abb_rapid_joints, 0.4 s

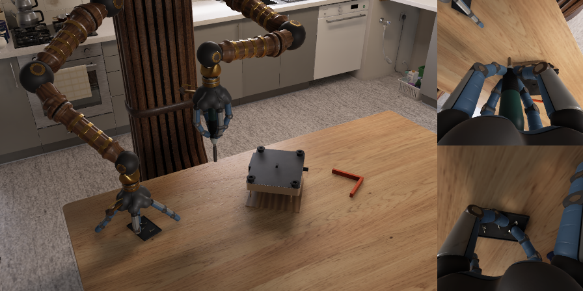R joints 56 73 -128 88 69 -52 -118, 607 -374 763, 1 0 -100, -96 29 -1, 15, tips 0 -18 162, 144 0 160, 0 17 162, -146 0 157. L joints 19 73 -86 99 73 -97 78, 624 -57 1087, 0 0 -100, -100 2 0, 26, tips 0 22 178, 23 0 178, 0 -23 179, -23 0 178. Torso joints 488. Base. Camera 1850 -609 1832, -78 36 -51, 44 90 -4
T_ROB_R: MoveAbsJ [55.7,72.7,-128.2,87.5,69.3,-52.4,-118.0], vmax, fine, tool0;
T_ROB_R: g_MoveTo 15.2;
T_ROB_R: Set_thumb [0.0,-17.5,162.1];
T_ROB_R: Set_index [143.8,0.2,159.6];
T_ROB_R: Set_middle [0.0,17.3,161.9];
T_ROB_R: Set_ring [-146.0,0.1,157.4];
T_ROB_L: MoveAbsJ [18.7,72.9,-85.8,99.1,73.2,-96.7,77.6], vmax, fine, tool0;
T_ROB_L: g_MoveTo 26.2;
T_ROB_L: Set_thumb [0.0,22.4,178.1];
T_ROB_L: Set_index [23.2,-0.4,178.2];
T_ROB_L: Set_middle [-0.2,-23.4,178.7];
T_ROB_L: Set_ring [-22.7,-0.5,178.4];
Set_torso [488.1];
Set_base [0.0,0.0,0.0];

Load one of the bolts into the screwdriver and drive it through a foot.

T_ROB_R: MoveAbsJ [56.0,72.8,-128.3,87.7,69.2,-52.3,-118.0], vmax, fine, tool0;
T_ROB_R: g_MoveTo 9.0;
T_ROB_R: Set_thumb [0.0,-14.6,163.1];
T_ROB_R: Set_index [146.4,0.2,157.1];
T_ROB_R: Set_middle [-0.2,13.6,163.0];
T_ROB_R: Set_ring [-146.0,0.1,157.1];
T_ROB_L: MoveAbsJ [18.7,72.9,-85.7,99.1,73.3,-96.8,77.7], vmax, fine, tool0;
T_ROB_L: g_MoveTo 11.5;
T_ROB_L: Set_thumb [1.0,7.5,169.9];
T_ROB_L: Set_index [-0.7,-5.2,164.9];
T_ROB_L: Set_middle [-1.2,3.7,162.6];
T_ROB_L: Set_ring [3.4,-2.3,162.4];
Set_base [0.0,-0.1,0.0];
